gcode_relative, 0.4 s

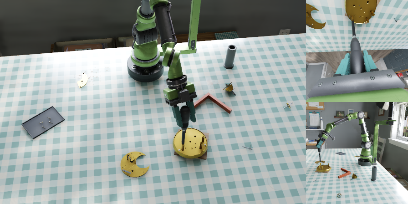R 486 92 985, 53 18 -83, -28 96 3, 39. Camera 1229 -98 1974, -64 7 -76, 11 99 0

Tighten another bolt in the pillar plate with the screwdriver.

G91 G1 X-4.9 Y70.6 Z4.0 A-2.4 B-0.1 C-0.1 S0.1
